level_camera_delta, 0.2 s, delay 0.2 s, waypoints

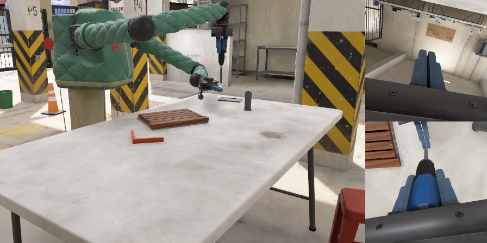R 206 117 1816, 0 100 -1, 82 0 57, 31. L 202 326 1825, 57 14 -81, 81 0 58, 2. Base. Camera 470, 0 27 96, 100 0 0

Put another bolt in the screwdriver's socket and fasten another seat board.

R500499500500501500469 L499494499500500501498 B500501500
